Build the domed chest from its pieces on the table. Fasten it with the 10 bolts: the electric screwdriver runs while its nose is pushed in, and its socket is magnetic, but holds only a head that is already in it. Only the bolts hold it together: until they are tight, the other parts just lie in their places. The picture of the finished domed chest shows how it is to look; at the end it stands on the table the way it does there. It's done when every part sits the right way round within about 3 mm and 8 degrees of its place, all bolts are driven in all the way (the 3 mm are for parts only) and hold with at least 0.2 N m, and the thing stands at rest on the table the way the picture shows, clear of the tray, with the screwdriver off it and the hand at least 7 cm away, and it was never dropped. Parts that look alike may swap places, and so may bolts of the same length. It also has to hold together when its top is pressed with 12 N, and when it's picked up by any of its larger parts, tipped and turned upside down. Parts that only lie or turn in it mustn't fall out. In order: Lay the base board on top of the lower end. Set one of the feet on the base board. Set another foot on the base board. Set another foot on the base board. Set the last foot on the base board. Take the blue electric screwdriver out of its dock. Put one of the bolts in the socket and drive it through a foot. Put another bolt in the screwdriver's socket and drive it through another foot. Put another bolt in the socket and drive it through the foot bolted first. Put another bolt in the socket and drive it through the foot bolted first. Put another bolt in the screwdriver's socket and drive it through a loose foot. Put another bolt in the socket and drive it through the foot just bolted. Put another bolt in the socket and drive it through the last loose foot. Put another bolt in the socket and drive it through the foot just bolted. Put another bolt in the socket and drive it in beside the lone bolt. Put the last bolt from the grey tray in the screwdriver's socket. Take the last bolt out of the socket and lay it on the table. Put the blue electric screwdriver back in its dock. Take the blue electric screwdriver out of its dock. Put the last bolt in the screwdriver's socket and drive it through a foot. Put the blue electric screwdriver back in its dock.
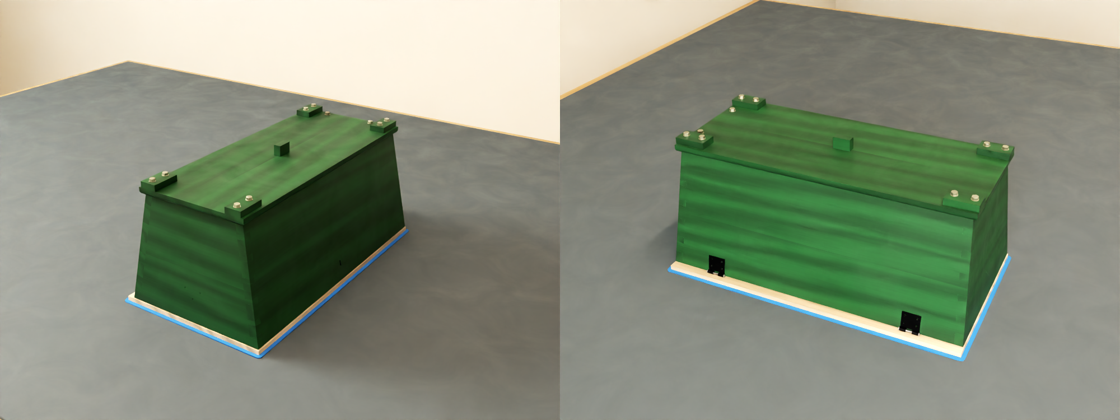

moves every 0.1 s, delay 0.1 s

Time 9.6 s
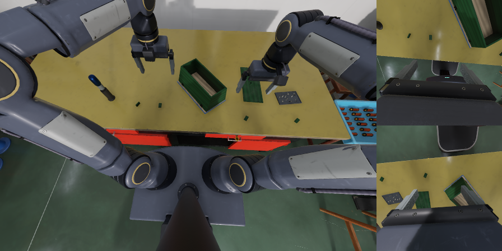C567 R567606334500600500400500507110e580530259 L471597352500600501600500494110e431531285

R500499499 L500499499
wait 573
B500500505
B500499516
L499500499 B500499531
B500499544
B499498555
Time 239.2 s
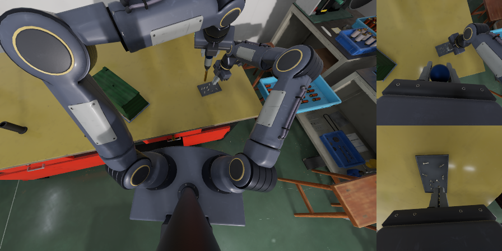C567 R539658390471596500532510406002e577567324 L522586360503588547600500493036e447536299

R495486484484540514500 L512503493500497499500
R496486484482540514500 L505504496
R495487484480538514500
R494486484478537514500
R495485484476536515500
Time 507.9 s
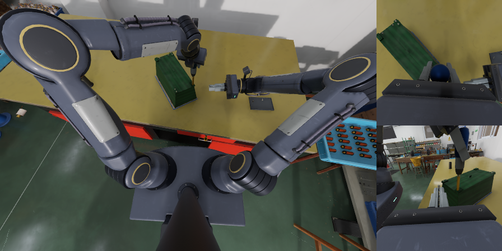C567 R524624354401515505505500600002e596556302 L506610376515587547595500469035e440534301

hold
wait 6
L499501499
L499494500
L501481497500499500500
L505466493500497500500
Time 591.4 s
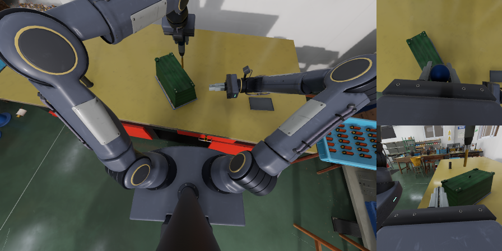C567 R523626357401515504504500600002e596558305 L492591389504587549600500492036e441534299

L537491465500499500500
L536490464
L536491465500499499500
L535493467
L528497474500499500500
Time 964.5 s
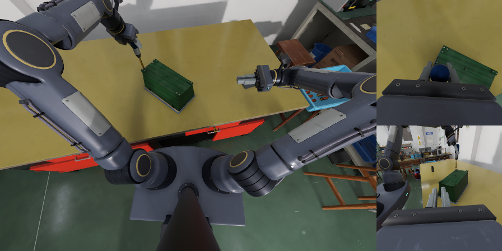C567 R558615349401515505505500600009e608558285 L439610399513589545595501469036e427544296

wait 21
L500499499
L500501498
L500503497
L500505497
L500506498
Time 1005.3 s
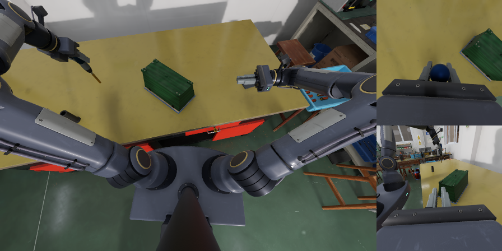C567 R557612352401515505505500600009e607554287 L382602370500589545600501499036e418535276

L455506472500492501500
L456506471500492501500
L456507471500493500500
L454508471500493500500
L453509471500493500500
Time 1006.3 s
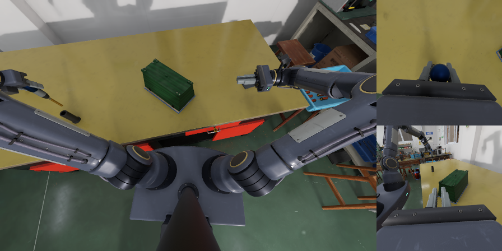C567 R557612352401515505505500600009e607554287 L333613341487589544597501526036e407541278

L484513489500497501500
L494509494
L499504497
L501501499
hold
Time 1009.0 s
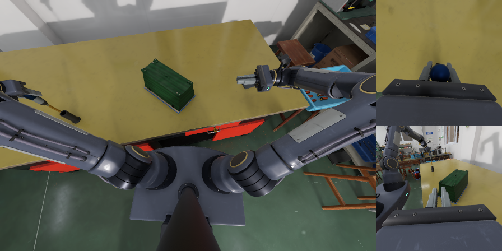C567 R557612352401515505505500600009e607554287 L327620338485589544596501529036e403545280

L501529497501500500500
L501532498
L502533499
L501529499
L500522498
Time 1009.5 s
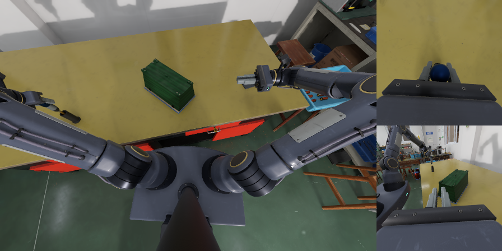C567 R557612352401515505505500600009e607554287 L328636337485588545596501529036e399549281

L500516499
L500510499
L501504499
L501501498
hold
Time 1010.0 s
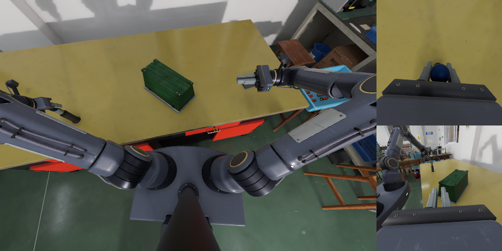C567 R557612352401515505505500600009e607554287 L327645337485588545596501529036e396552282

hold
hold
hold
hold
L501500498499500499528
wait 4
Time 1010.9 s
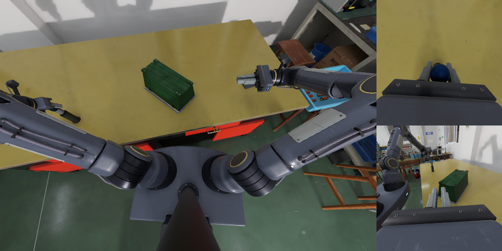C567 R557612352401515505505500600009e607554287 L327645337486588545596501529038e395552283

hold
hold
hold
L501499499
L501495497
L502490495
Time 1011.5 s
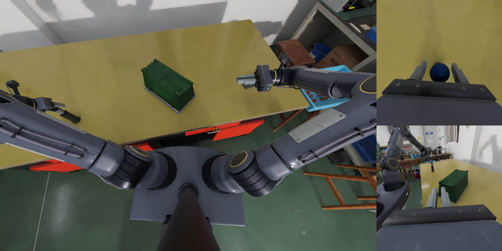C567 R557612352401515505505500600009e607554287 L327645337486589544596501529064e395552283

L503483491
L504476489
L505472486
L505469485
L504468487
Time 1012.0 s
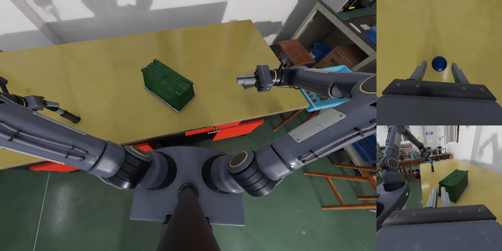C567 R557612352401515505505500600009e607554287 L329635333486589544596501529064e400546279

L503468490
L502470494
L501473496
L500482498
L500488500
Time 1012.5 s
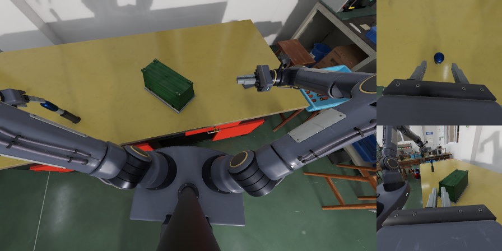C567 R556614352401515505505500600009e606557288 L330622327486589544595501530064e406543274

hold
L500498499
hold
hold
hold
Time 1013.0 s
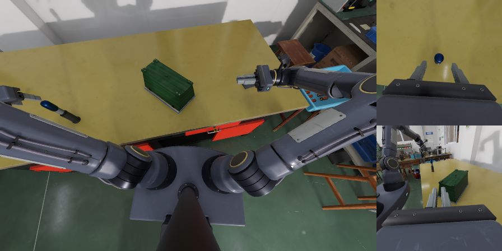C567 R557612352401515505505500600009e607555287 L330616328486589544596501529064e407540274

hold
hold
hold
hold
hold
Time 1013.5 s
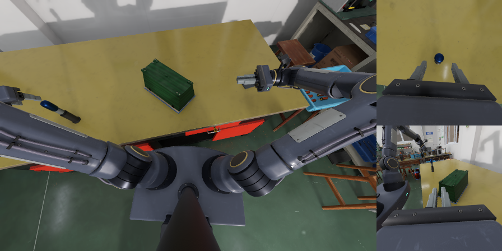C567 R557612352401515505505500600009e607554287 L330616328486589544596501529064e407540274

hold
hold
hold
hold
hold
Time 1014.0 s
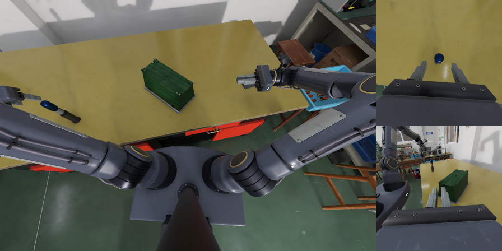C567 R557612352401515505505500600009e607554287 L330616328486589544596501529064e407540274

done
